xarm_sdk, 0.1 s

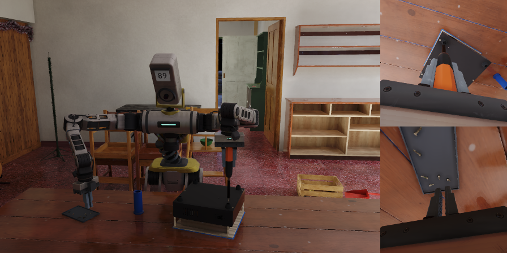R 441 -319 56, 1 5 -100, -92 40 1, 8. L 540 302 299, 0 1 -100, 2 -100 -1, 27. Base. Camera 1741 262 702, -97 -9 -21, -9 100 -1
right.set_servo_cartesian([440.9, -319.3, 55.5, 179.5, 2.9, -113.5])
right.set_gripper_position(59)
left.set_servo_cartesian([540.5, 302.4, 299.4, -179.6, 0.1, 1.0])
left.set_gripper_position(208)
base.move(0.0, 0.0, 0.0)

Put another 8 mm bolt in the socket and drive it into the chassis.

right.set_servo_cartesian([444.7, -328.3, 42.6, 180.4, 0.2, -120.5])
right.set_gripper_position(68)
left.set_servo_cartesian([540.1, 302.4, 300.3, -179.6, 0.1, 1.0])
left.set_gripper_position(58)
base.move(-0.2, 0.0, 0.0)
